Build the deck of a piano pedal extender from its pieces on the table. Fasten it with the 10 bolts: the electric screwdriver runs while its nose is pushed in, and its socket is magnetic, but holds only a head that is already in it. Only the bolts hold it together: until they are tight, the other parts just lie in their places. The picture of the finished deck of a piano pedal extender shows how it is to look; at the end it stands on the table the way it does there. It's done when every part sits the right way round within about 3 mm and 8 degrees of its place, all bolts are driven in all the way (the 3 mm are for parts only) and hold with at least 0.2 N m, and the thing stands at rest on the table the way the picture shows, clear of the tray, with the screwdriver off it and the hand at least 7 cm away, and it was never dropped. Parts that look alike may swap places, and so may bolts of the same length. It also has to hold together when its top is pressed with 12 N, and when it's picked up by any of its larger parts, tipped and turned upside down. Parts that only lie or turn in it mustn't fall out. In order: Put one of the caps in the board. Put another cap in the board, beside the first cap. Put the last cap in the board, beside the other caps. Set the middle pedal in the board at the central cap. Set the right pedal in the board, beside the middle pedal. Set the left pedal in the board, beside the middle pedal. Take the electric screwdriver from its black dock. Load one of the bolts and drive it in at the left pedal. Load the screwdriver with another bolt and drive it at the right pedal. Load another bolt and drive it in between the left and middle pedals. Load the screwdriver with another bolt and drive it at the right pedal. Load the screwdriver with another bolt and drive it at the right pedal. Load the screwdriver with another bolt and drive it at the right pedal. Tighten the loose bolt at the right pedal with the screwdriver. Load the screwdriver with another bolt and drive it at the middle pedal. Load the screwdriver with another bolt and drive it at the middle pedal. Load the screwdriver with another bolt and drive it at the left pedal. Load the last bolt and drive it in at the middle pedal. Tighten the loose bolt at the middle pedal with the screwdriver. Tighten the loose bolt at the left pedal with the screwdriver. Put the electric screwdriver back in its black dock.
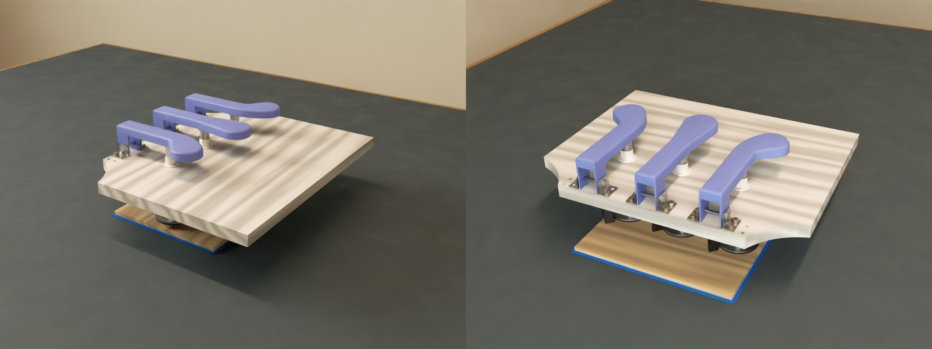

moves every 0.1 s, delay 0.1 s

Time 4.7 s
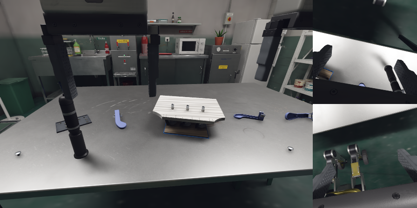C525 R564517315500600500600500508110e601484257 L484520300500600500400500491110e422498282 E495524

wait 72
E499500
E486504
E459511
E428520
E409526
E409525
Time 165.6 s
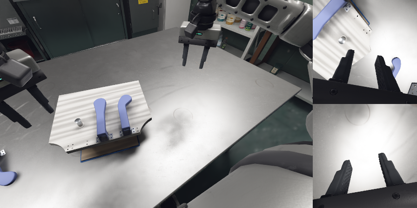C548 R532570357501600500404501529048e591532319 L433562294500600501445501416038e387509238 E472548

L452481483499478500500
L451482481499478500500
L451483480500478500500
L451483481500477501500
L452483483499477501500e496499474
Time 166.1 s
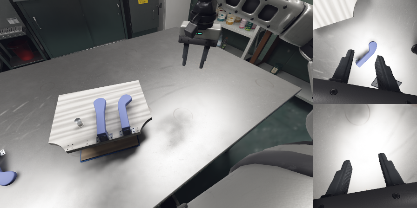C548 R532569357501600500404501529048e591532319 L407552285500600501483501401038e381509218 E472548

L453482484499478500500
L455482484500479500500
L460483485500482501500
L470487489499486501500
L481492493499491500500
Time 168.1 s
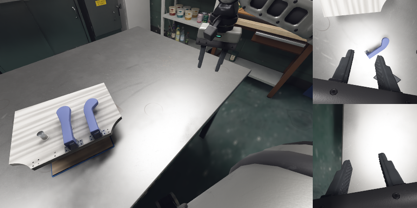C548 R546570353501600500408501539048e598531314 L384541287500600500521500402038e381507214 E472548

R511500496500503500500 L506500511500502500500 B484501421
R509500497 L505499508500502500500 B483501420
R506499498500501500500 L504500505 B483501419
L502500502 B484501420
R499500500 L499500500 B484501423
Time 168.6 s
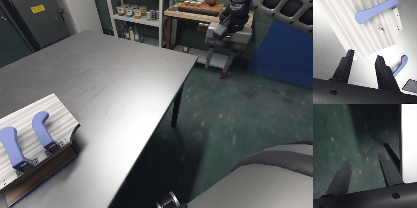C548 R551569352500600500409500542048e602530311 L387540291500600499517499401038e382504219 E472548

R496500501 L497500497 B485501427
R493500502500499500500 L496500493501499500500 B486501432
R490500503500498500500 L495500491501498500500 B487501439
R488500504500497500500 L493500489500497500500 B489501447
R485500504500496500500 L492500487500497500500 B491501455
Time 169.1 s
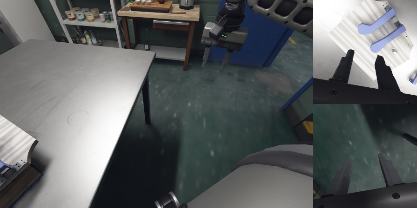C548 R548569353500600500408500540048e601531311 L385540288500600500519500402038e382505218 E472548

R482500505500496500500 L491501485500496500500 B493500464
R480500506500496500500 L490501483500496500500 B495500475
R479500506500496500500 L490500480500496500500 B497500486
R478500505500496499500e484498514 L490500479500495500500 B497500493
R483500504500496499500 L492500484500496500500 B490500490
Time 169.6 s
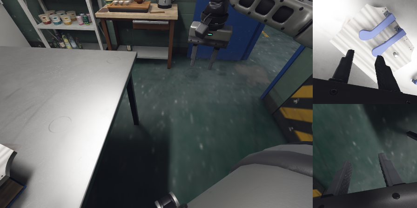C548 R538569356500600500406500533048e596532315 L380540279500600500526500403038e380507211 E472548

R496499501500499500500 L498500496500499500500 B477500479
R512499497500502501500 L506499509500502500500 B463501465
R523499494500504501500 L512498518500504500500 B451502454
R525500494500505500500 L513499521500505500500 B443503446
R522500494501505500500 L512500518500505500500 B438503441
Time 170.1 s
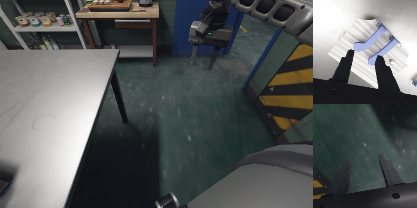C548 R541569355501600499406501535048e593531319 L382540282500600500525500403038e379507212 E472548

R516499495 L509500513 B437504439
R510500497500502500500 L505500508500502500500 B439504441
R501500499 L500500502 B444503445
R494500502499499500500 L496501496500499500500 B451502453
R487500504500497500500 L493501490500497500500 B462501463
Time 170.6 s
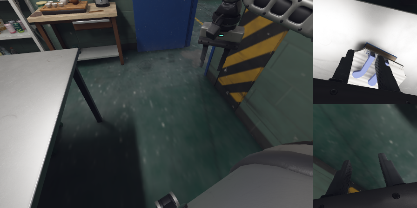C548 R546569354500600500408500539048e599531315 L384540287500600500520500402038e380506218 E472548

R480500505500496500500 L489501484500496500500e496501482 B474501475
R475500506500495499500 L486501480500495500500 B488500488
R472501507500495499500 L486501476500495500500 B494500502
R471502507500494500500 L487501475500494500500 B488500514
R472500505500494500500 L488500474500494500500 B476500525
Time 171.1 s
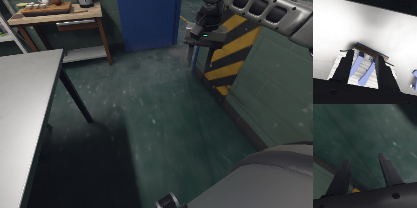C548 R535570356501600500405501531048e595531316 L379541276500600500528500404038e379508210 E472548

R474498502500495500500 L490498472500495500500 B463499535
R475499502500495500500 L491499475500495500500 B453498545
R478500502500495500500 L492499478500495500500 B445497552
R480499501501496500500 L494499479500496500500 B439497558
R483499501501497500500 L495499483500497500500 B434496563
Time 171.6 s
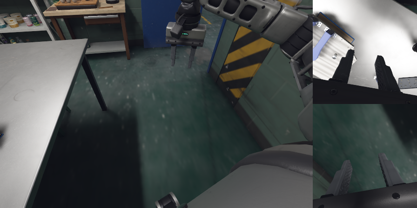C548 R522570358501600499402501522048e584533325 L374541264500600500538500407038e377513203 E472548

R486499500501497501500 L495500487500497500500 B432496565
R491500500 L497500491 B433496565
B435496563
R501501501 L501499502 B439496560
R506500501500501500500 L503499506500501500500 B445497554
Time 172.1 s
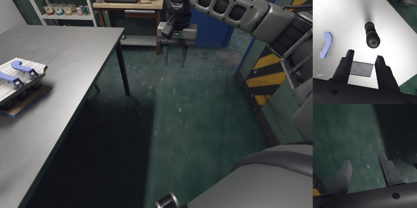C548 R516570359500600500402500518048e579533328 L372541259500600500541500409038e377515199 E472548

R511500500500502500500 L504500510500502500500 B453498547
R515501500499503500500 L504501515500503500500 B462499538
R518501500499504500500 L506500518499504500500 B472499527
R521501499500504500500 L508500521499504500500 B483500516
R523501498500504500500 L509501523500504500500 B495500507
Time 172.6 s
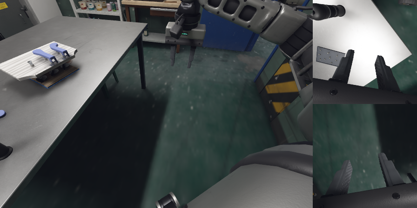C548 R523570358500600500403500523048e583533325 L374541265500600500536500407038e378513199 E472548

R520501498500504500500 L507501520500504500500 B507500508
R509501500 B518500516
R495500502499499499500 L498501497500499500500e501498495 B529501527
R483500503499496499500 L493501486500497500500 B539501537
R479500504500496500500 L492501482500496500500 B548502547
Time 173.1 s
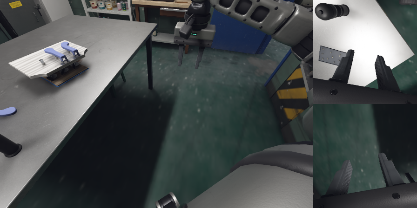C548 R528570358501600500403501526048e590533318 L376541270499600500533500406038e379511203 E472548

R480501504500496500500 L494501482500496500500 B555503554
R482500503500496500500 L495500483500496500500 B560504559
R485500502500497500500 L495500486500496499500 B564504563
R489500502500498500500 L497500490 B567504566
R493500502500498500500 L499500493500498500500 B568504566
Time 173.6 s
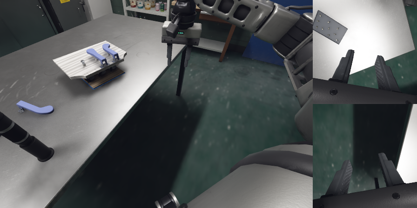C548 R519570359500600499402500519048e584533320 L374541261500600500540500408038e380514195 E472548

R496500501 L499500496 B567504565
R500500500 L500500499 B563504562
R504499499501501500500 L500500503499501500500 B558503557
R508499498501502500500 L502500507499502500500 B551502550
R511500498500503500500 L503500511500503500500 B543502542
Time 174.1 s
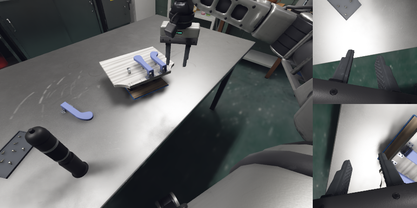C548 R518570359501600500402501519048e582533322 L374541260500600500540500409038e380514194 E472548

R515500497500503500500 L504500513500503500500 B534501533
R518499496500504500500 L505500515500504500500 B524501523
R520500496500504500500 L507499518500505500500 B512500512
R521500495500504500500 L508499520501505500500
R520499495500504501500 L508499517501504500500
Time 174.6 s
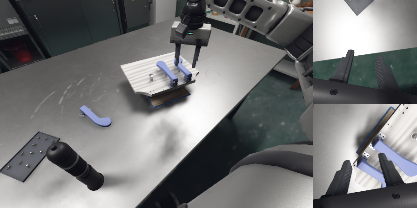C548 R527570358501600500403501525048e586533322 L376541269500600499534499406038e379511200 E472548

R515499497500503501500 L506499512
R507500499500502500500 L502500507500501501500
L500501503
R501500500 L500500501500501500500
hold
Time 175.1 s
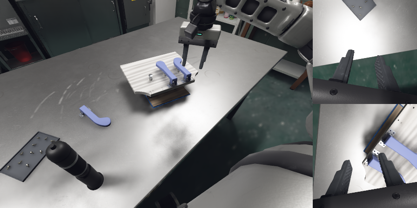C548 R532570357500600500404500529048e591533319 L378541274499600500531500405038e379510206 E472548

hold
hold
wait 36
R493500498500498500500
R484500496501494501500
R470499493502489502500
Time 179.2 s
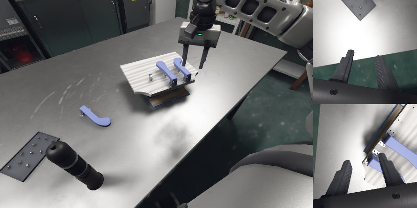C548 R531570357500600500404500528048e590533320 L378541274500600500530500405038e379510206 E472548

R459499490502485502500
R452500488502483502500
R450502487503481502500
R448504487503481502500
R446506487503481502500
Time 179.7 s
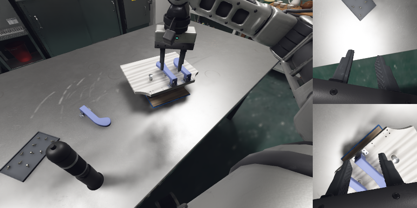C548 R510570351496600503400496501048e578535326 L378541274500600500530500405038e379510206 E472548

R446509488503481503500e462502511
R447511488504481502500
R448512489504482502500
R449514489504482502500
R450517490504482502500
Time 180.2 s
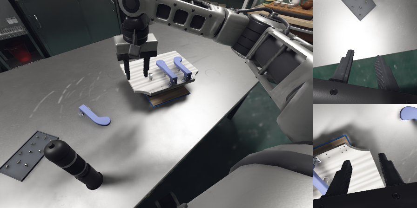C548 R481573345491599507406494466048e556535332 L378539274500600500530500405038e379509206 E472548

R450519490504482502500
R451521489504482501500
R452523488505483501500
R452524488505483501500
R453525489505483502500
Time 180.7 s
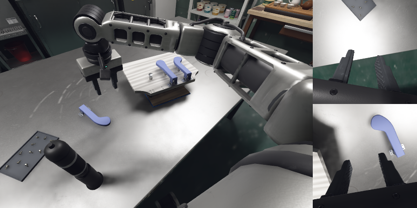C548 R455584339487599511422496437048e534540330 L378540274500600500530500405038e379509206 E472548

R459524492504485501500e467505487
R466521494504488501500
R478519496503493501500
R490519498501497501500
R498512501
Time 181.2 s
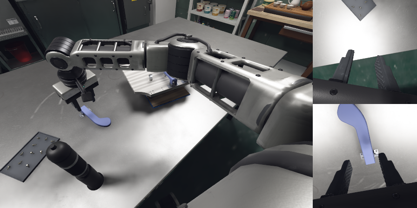C548 R435597334483598514440501420048e517544324 L378541274500600500530500405038e379510206 E472548

R500505500
hold
hold
hold
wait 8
R499504500500499500500
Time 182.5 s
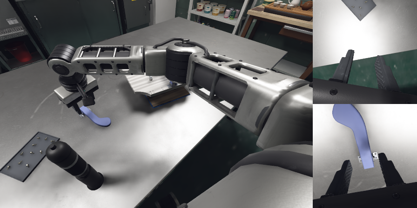C548 R435600334482597514440500420048e517546323 L378541274500600500530500405038e379510206 E472548

R498509501
R497516501
R496520502
R496521502
R497517502
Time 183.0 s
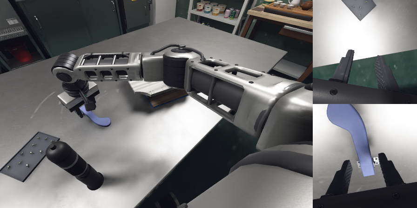C548 R433607335482597513441500419048e515549322 L378541274500600500530500405038e379510206 E472548

R499511501
hold
hold
R500499500500500500460
R500500500500500500460
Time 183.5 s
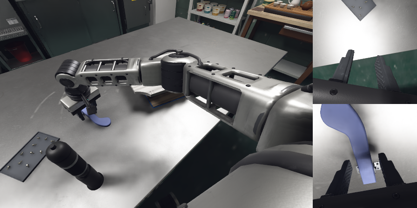C548 R433611335482597513441500419043e514551321 L378541274500600500530500405038e379510206 E472548

R500500500500500500473
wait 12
R500496500
R500488500
R500477501500502500500
R502466502499505500500
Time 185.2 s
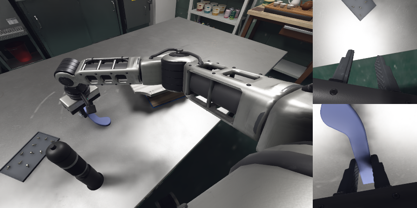C548 R433609335482597513441500419023e515550321 L378541274500600500530500405038e379510206 E472548

R508458503497512501500
R515453506495523502500
R520452508494530502500e514478511
R521453508493534502500
R522455508493535502500
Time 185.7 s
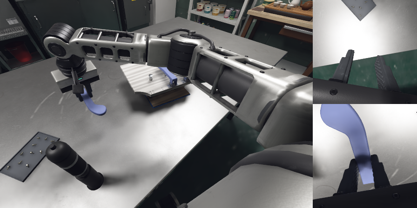C548 R438587338483598513420494441023e519541325 L378541274500600500530500405038e379510206 E472548

R522459508493535502500
R522464508493535502500
R523469508493535502500
R524472509493535501500
R524475508494535501500e513487504
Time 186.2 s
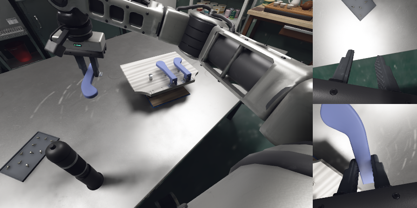C548 R450566342487599511401486503023e526533329 L378540274500600500530500405038e379510206 E472548

R523478508494535501500e516482504 Le500499500
R522481507495535501500e518479504
R522486507495535501500e518482503 Le500503501
R522487506495535501500
R524493507495535501500e519488501
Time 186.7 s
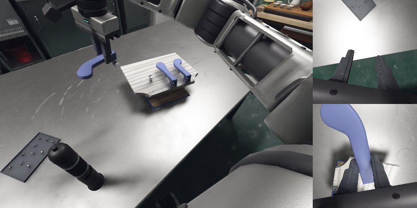C548 R462557346490599509424487563023e535525331 L378542274500600500530500405038e379510206 E472548

R523494508495535501500 Le501499500
R524498507495536500500
R523501507496535500500
R523507508496535500500
R522509509496535500500
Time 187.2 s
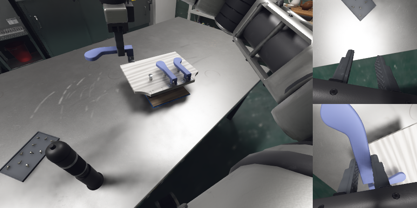C548 R475553350494600506478493597023e545521332 L378540274500600500530500405038e379509206 E472548

R522512508496535499500
R523516508497535499500e519506500
R523519508498536499500
R523523507498536499500
R522526507498535499500
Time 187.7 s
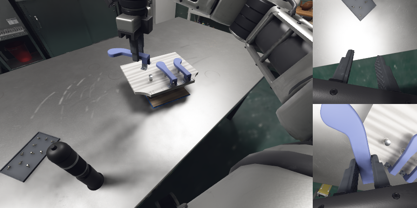C548 R487562354498600503542498591023e555526332 L378541274500600500530500405038e379510206 E472548

R522528507498535499500
R521531507498532499500
R517534506499527499500e515512497
R511533504499518500500
R505527502500508500500
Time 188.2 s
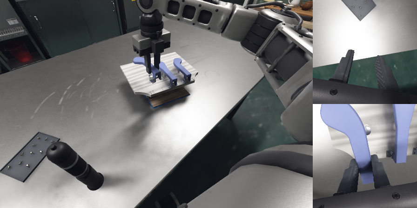C548 R498577358501600500586499551023e564532331 L378541274500600500530500405038e379510206 E472548

R501517501500502500500
R499508500
hold
hold
hold
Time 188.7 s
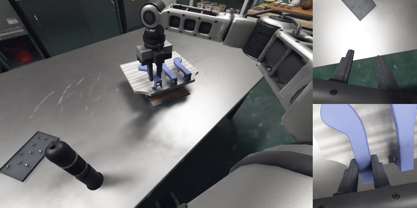C548 R499585359501600500590499545023e565535330 L378540274500600500530500405038e379509206 E472548

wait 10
R500501500500501501500
R500505501500501502500
R500507502500500502500
R499506501
R499504500
hold
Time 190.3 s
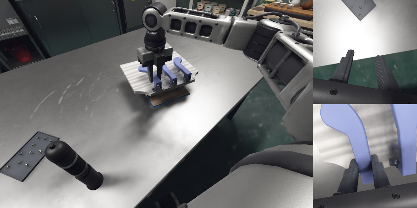C548 R499587359499600499590501544023e566536330 L378540274500600500530500405038e379509206 E472548

R500502500
R500502500
R500502500
hold
hold
hold
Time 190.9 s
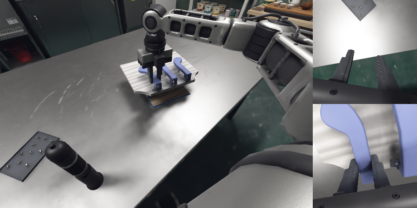C548 R499588359499600500590501544023e566537330 L378540274500600500530500405038e379509206 E472548

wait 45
E507500
E529500
E559500
E582500
E585500
E565500
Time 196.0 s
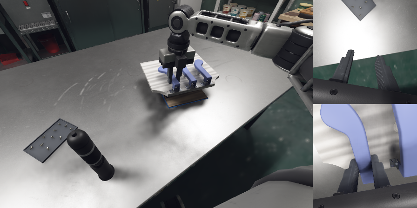C548 R524588357499600500596501526023e583537316 L388540296500600500511500401038e377509229 E483548

hold
hold
hold
hold
hold
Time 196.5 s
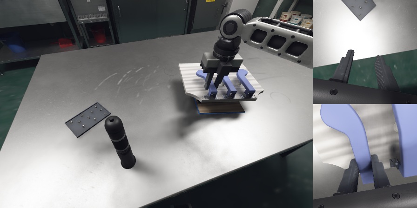C548 R552588349499600500600501504023e601537295 L406540320500600500489500401038e380509257 E496548

hold
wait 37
R500502500500500500515 L500500500500500500540
L503505501500503500540
L507513501500506500540
L513524502500511500532
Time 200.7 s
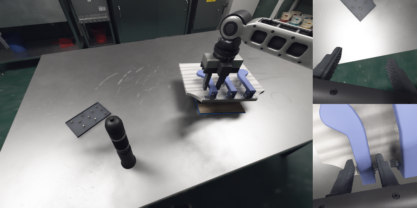C548 R552589349499600500600501504038e601537295 L407542320500600500486500401092e380509257 E496548

R500499500 L518534504500517500500
R500494500 L522541506500521500500
R500486500 L525544506500522500500
R496477500500501501500 L525545506500523499500
R490471499500502501526 L524545505500523499500e505509513
